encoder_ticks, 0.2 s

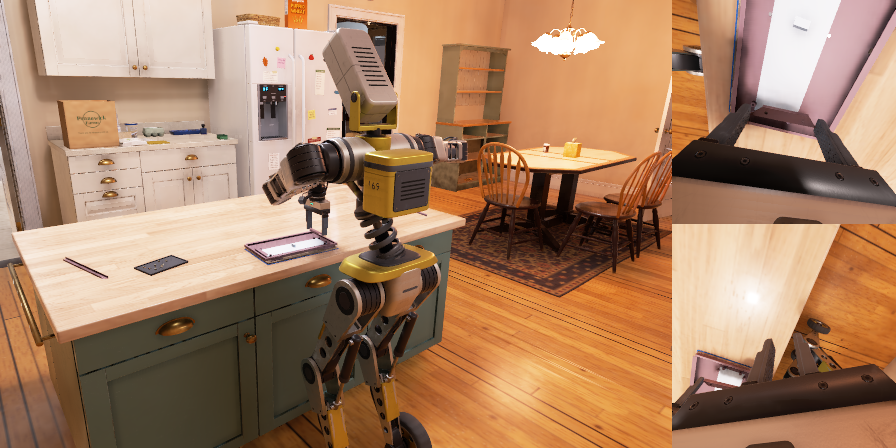R joints 66 76 -74 120 -99 86 98, 359 -324 145, 0 0 -100, -82 -57 0, 27. L joints 63 -9 -76 59 -123 90 155, 450 -98 63, 1 0 -100, 100 1 1, 89. Torso joints 415. Base. Camera -946 903 620, 75 -59 -30, -61 -79 2
2799,2911,1201,3408,921,3028,3166,27,2760,1943,1183,2715,654,3076,3816,89,415,0,0,2048

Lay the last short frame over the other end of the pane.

2796,2926,1202,3415,923,3022,3165,27,2762,1931,1181,2703,653,3074,3812,84,415,0,0,2036
